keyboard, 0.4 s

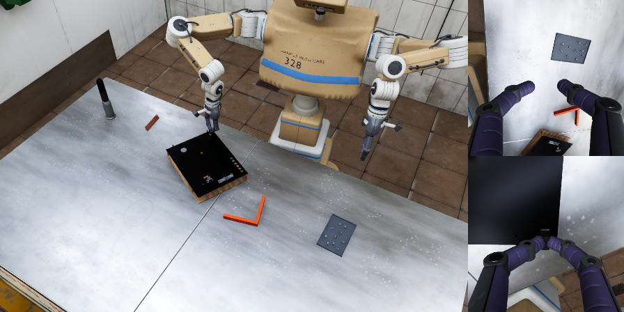R -102 1203 1214, -7 100 0, -52 -4 86, 0, tips 0 -9 145, 0 8 147. L 439 1007 897, -10 96 -26, -30 -28 -91, 27, tips 0 22 146, 0 -22 146. Base. Camera 1270, 0 75 66, 100 0 0

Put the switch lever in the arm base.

R> a1 f1 L> x1
